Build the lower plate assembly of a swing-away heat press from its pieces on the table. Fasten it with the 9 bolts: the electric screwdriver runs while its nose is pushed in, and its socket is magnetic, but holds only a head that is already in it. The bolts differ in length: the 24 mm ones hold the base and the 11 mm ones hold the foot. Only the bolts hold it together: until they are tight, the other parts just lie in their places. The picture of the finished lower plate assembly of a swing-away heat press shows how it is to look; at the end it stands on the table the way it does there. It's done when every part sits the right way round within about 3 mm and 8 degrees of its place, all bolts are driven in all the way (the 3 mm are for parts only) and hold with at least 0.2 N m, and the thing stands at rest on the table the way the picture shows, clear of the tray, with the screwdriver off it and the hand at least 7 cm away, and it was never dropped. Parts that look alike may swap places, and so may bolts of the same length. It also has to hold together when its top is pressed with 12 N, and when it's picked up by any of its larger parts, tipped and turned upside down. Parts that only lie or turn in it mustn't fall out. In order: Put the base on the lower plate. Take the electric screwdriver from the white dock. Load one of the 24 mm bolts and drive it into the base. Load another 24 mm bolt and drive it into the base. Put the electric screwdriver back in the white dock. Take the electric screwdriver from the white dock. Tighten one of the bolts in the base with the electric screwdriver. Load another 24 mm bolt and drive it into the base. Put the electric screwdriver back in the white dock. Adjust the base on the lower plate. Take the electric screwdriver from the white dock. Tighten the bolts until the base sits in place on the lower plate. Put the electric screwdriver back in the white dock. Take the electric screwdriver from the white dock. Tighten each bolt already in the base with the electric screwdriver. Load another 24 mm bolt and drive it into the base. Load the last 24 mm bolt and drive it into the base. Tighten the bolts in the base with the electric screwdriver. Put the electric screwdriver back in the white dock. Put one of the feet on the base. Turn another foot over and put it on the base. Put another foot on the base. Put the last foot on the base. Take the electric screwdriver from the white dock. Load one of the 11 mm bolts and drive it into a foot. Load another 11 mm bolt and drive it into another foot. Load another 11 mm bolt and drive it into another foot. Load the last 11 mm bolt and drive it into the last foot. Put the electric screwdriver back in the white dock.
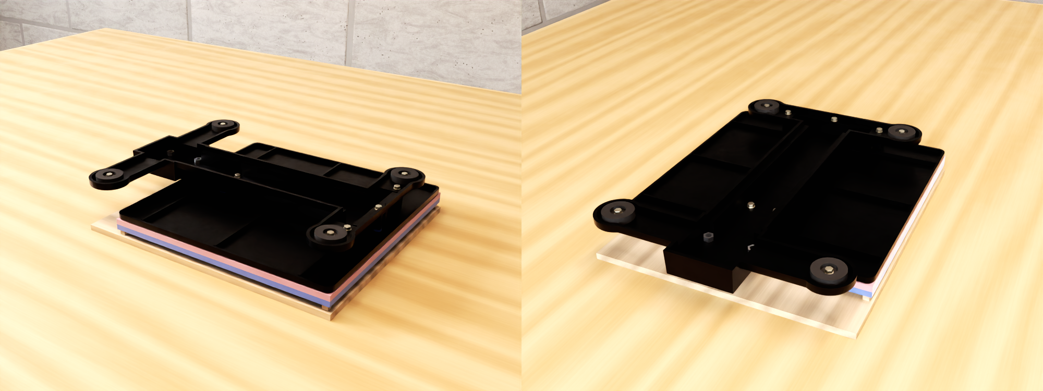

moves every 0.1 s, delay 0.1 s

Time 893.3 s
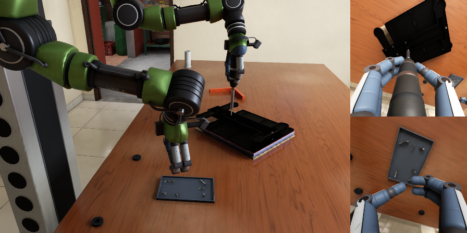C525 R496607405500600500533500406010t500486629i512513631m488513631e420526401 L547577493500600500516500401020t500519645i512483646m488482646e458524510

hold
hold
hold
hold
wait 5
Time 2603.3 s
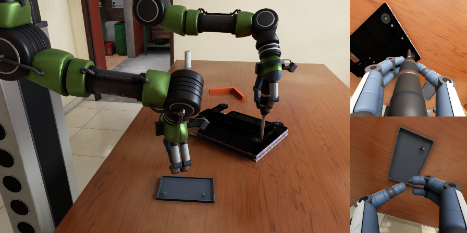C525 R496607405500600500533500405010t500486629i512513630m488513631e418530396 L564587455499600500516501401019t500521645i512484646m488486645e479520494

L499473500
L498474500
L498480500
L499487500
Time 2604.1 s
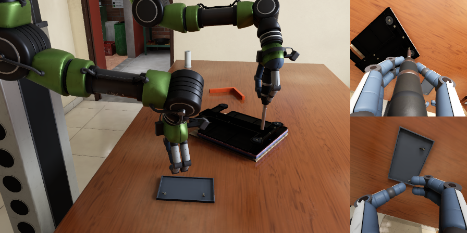C525 R496607406500600500533500405010t500486629i512513630m488513631e418530396 L564578455499600501516501401019t500521645i512483646m488486645e478520494

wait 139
Lt500468483
hold
hold
hold
hold
hold
hold
hold
hold
hold
hold
hold
hold
hold
hold
hold
hold
hold
hold
hold
hold
hold
hold
hold
hold
hold
hold
hold
hold
hold
hold
hold
hold
hold
hold
hold
hold
hold
hold
hold
hold
hold
hold
hold
hold
hold
hold
hold
hold
hold
hold
hold
hold
hold
hold
hold
hold
hold
hold
hold
hold
hold
hold
hold
hold
hold
hold
hold
hold
hold
hold
hold
hold
hold
hold
hold
hold
hold
hold
R499500500499498498500 L499496500
R499500500499496495500 L499493500500501500500
R500500500498491491500 L498489500500502498500
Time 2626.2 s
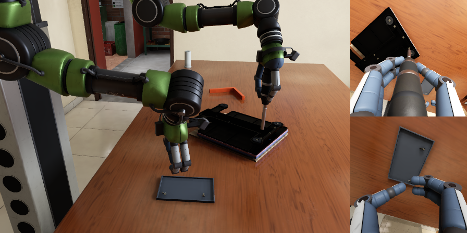C525 R496607405501600500533499406010t500486629i512513630m488513631e417530396 L564578455499600501516501401019t500521645i512483646m488486645e478520494

R500501500497486487500 L496485501501505496500
R501502500495480482500 L492483501503510492500
R502502500493474478500 L489482501504516487500
R503503499492470475500 L485484501506524482500
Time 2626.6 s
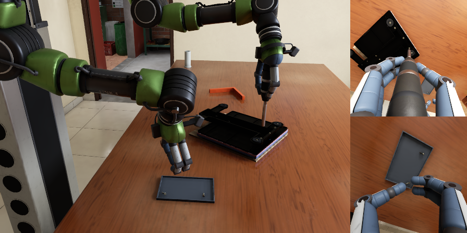C525 R497608405512599498544493410010t500486629i512513630m488513631e414530397 L564575455502600501511501401019t500521645i512483646m488486645e477521494

R503503499491467475500 L481486501508530477500
R503503498491466476500 L478488502510535475500
R504503498490464477500 L476490502511538473500
R505503498489464478500 L475491503512541474500
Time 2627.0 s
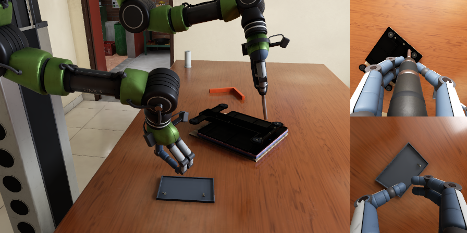C525 R499609405541591499568468434010t500486629i512513630m488513631e404529397 L559570456529596505479512403019t500521645i512483646m488486645e463526497

R505503498488463480500 L475492503513542474500
R505503498488462481500 L474491503513543476500
R505503498487462483500m500499500 L474491504513543477500
R505503498486462484500i500499500 L473491504514544478500
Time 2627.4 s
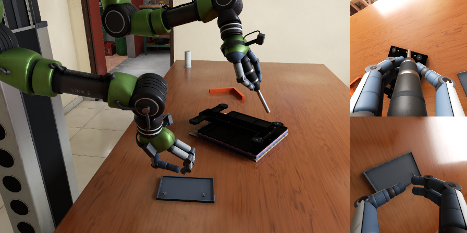C525 R501610404559580509579446469010t500486629i512513630m488513631e400529397 L552568457555584498446534423019t500521645i512484646m488486645e449529500

R506503498485461485500 L473491505514544479500
R506503497485461487500 L472491504514545480500
R506503497484461488500 L472491505514545481500
R506503497484461489500 L472490505515546482500
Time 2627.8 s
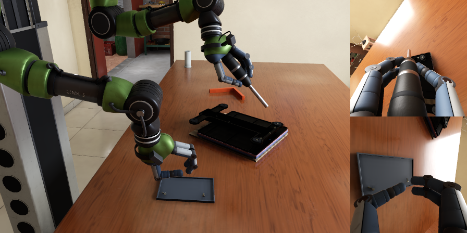C525 R504611404564573524573432511009t500486629i512512630m488512631e400529398 L544565457568571480428558461019t500521645i512484646m488486645e438530505

R506503498483461490500 L473490505515546483500
R506502498483461491500t500501500 L473489505515547485500
R507502498482461492500 L474490505515547486500
R507502498482461493500 L474490505514546487500
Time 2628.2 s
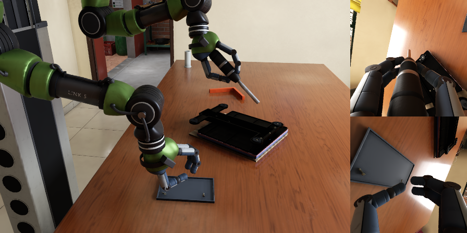C525 R506611404559572537552431550008t500487629i512512630m488512631e402529398 L536562458564564457432573507019t500521645i512484646m488486645e431530507

R507502498481461494500 L475490504514545488500
R507502498481461495500 L478491504512540490500
R507501498480461496500 L481492503510534492500
R507501499480462497500 L486494502508526495500
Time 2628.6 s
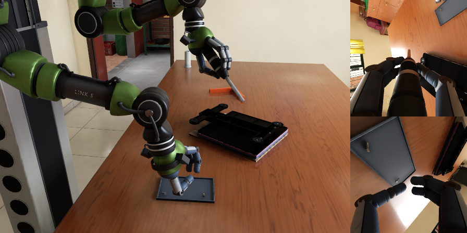C525 R508612403546576545520441579008t500487629i512512630m488512631e406530397 L529559459547564440454576545019t500521645i512484646m488486645e429530507

R506501499479462497500m500499500 L490495502506518497500
R507501499479462498500
R506501499479462498500 L497498501502505499500
R506501500479462499500
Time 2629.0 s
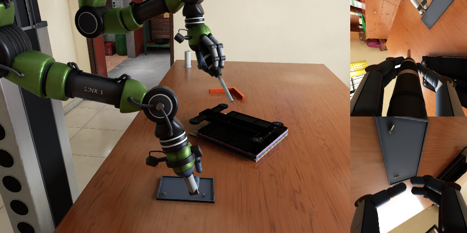C525 R510613403532584544488458590008t500487629i512512630m488512631e408530397 L526558459538566435466575557019t500521645i512484646m488486645e430530507

R506501500478462499500
R506501501478462500500
R506501501477463500500
R506501501477463501500
